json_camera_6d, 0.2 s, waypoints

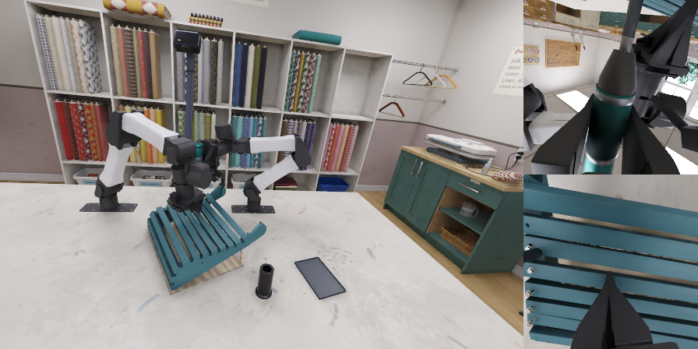R -220 125 836, -1 87 49, 81 29 -50, 0. L -244 -14 866, -52 36 -78, 85 26 -45, 37. Camera 556, 11 -92 -37
{"right": {"position": [-0.220, 0.125, 0.836], "rotation": [0.580, -0.397, 0.711, 0.815, 0.293, -0.500], "gripper": 0.000}, "left": {"position": [-0.244, -0.014, 0.866], "rotation": [-0.044, 0.897, 0.440, 0.853, 0.263, -0.451], "gripper": 0.037}}

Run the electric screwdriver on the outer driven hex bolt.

{"right": {"position": [-0.220, 0.125, 0.836], "rotation": [0.580, -0.398, 0.711, 0.815, 0.294, -0.500], "gripper": 0.000}, "left": {"position": [-0.245, -0.015, 0.866], "rotation": [-0.055, 0.895, 0.443, 0.850, 0.275, -0.449], "gripper": 0.026}}
